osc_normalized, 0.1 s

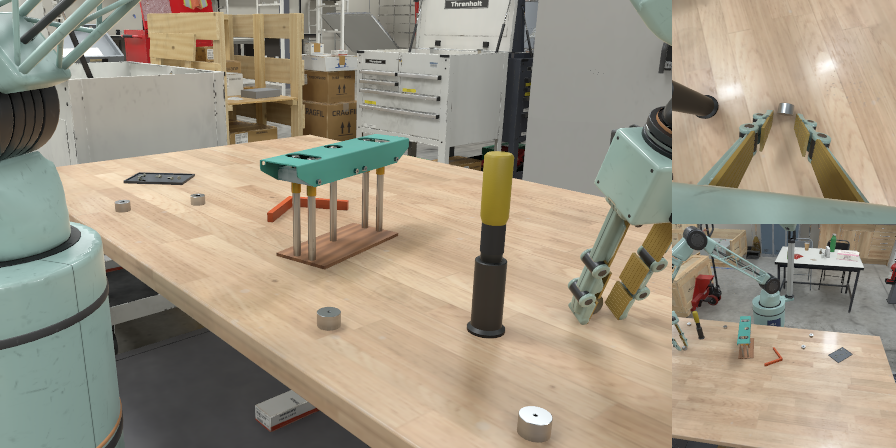R 279 -745 29, 32 23 -92, 58 -82 0, 44. Base. Camera -567 -690 371, 90 33 -30, 35 -94 0

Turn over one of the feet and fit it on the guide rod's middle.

[0.001, -0.002, 0.000, 0.000, 0.000, 0.000, 0.96, 0.000, 0.000, 0.000]
